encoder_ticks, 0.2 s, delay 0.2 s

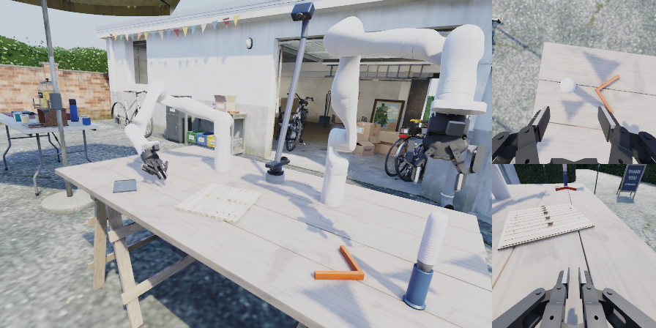R joints -64 72 -49 100 -10 50 122, 476 -330 64, 10 87 -49, 99 -11 0, 14. L joints -4 32 71 89 -50 75 -106, 460 672 297, 34 5 -94, 14 -99 0, 71. Camera 1170 656 466, -78 -57 -27, -60 80 6
1321,2868,1495,3182,1934,2619,3442,14,2002,2411,2860,3065,1482,2898,843,71

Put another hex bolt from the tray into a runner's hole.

1342,2890,1513,2995,1935,2733,3405,14,2002,2411,2860,3065,1482,2899,843,71
